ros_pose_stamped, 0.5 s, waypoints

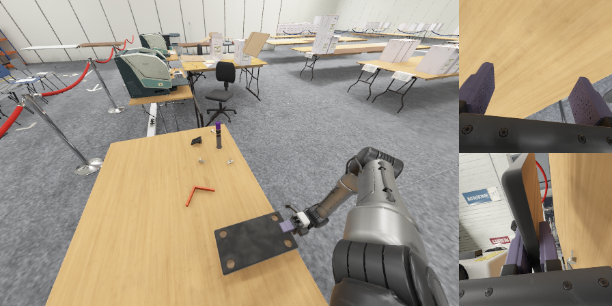R 168 -424 865, 63 78 -1, 0 -1 -100, 13. L 251 370 945, 0 0 -100, 0 100 0, 94. Base. Head -56 42. Camera 206 -69 1544, 42 -62 -67, -83 -56 0
right_pose: {position: {x: 0.1684, y: -0.4239, z: 0.8649}, orientation: {x: -0.669, y: 0.237, z: -0.236, w: 0.664}}
right_gripper: {position: 0.0128}
left_pose: {position: {x: 0.2510, y: 0.3705, z: 0.9453}, orientation: {x: 0.001, y: 1.000, z: 0.000, w: 0.000}}
left_gripper: {position: 0.0940}
base: {forward: 0.0000, left: 0.0000, turn_left: 0.000}
head: {pan: -0.979, tilt: 0.729}

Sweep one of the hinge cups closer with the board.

right_pose: {position: {x: 0.2405, y: -0.4110, z: 0.8946}, orientation: {x: -0.692, y: 0.228, z: -0.266, w: 0.632}}
right_gripper: {position: 0.0003}
left_pose: {position: {x: 0.2516, y: 0.3702, z: 0.9454}, orientation: {x: 0.001, y: 1.000, z: 0.000, w: 0.001}}
